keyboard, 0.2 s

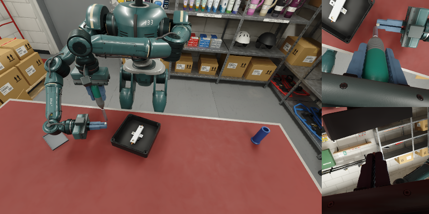R -237 564 424, 98 11 18, -18 0 98, 3. L -224 393 434, 1 100 0, -100 1 -4, 30. Base. Camera 677, 4 71 70, 100 -5 0

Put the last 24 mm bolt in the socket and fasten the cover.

R> x3 L> a3 f2 s4 e4 x29
